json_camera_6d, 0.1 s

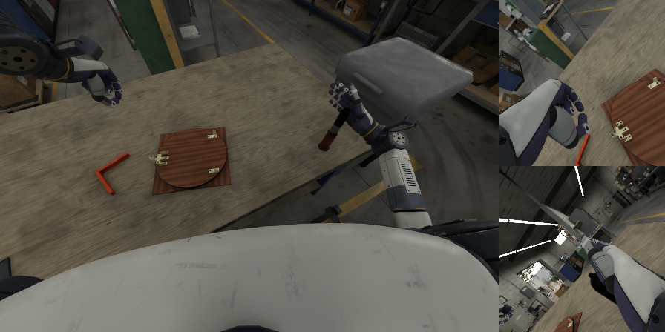R 274 -199 558, -99 -13 -5, 10 -93 34, 30, tips 55 103 74, 27 143 98, 4 153 102, -18 145 97, -40 123 85. L -359 -176 459, 0 50 87, 13 86 -49, 0, tips 18 -37 107, 19 -57 108, 6 -43 74, -10 -41 66, -21 -39 60. Base. Camera 603, 0 -50 -87
{"right": {"position": [0.274, -0.199, 0.558], "rotation": [0.088, -0.334, -0.938, 0.104, -0.934, 0.342], "gripper": 0.030, "thumb": [0.055, 0.103, 0.074], "index": [0.027, 0.143, 0.098], "middle": [0.004, 0.153, 0.102], "ring": [-0.018, 0.145, 0.097], "little": [-0.040, 0.123, 0.085]}, "left": {"position": [-0.359, -0.176, 0.459], "rotation": [0.992, -0.110, 0.066, 0.129, 0.861, -0.493], "gripper": 0.000, "thumb": [0.018, -0.037, 0.107], "index": [0.019, -0.057, 0.108], "middle": [0.006, -0.043, 0.074], "ring": [-0.010, -0.041, 0.066], "little": [-0.021, -0.039, 0.060]}, "base": [0.000, 0.000, 0.000]}

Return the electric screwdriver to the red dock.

{"right": {"position": [0.301, -0.210, 0.563], "rotation": [0.087, -0.333, -0.939, 0.104, -0.934, 0.341], "gripper": 0.029, "thumb": [0.056, 0.103, 0.074], "index": [0.027, 0.144, 0.096], "middle": [0.004, 0.153, 0.103], "ring": [-0.018, 0.145, 0.097], "little": [-0.040, 0.122, 0.085]}, "left": {"position": [-0.359, -0.176, 0.459], "rotation": [0.992, -0.110, 0.067, 0.129, 0.861, -0.493], "gripper": 0.000, "thumb": [0.018, -0.037, 0.107], "index": [0.019, -0.057, 0.108], "middle": [0.006, -0.043, 0.074], "ring": [-0.010, -0.041, 0.066], "little": [-0.021, -0.039, 0.059]}, "base": [0.000, 0.000, 0.000]}
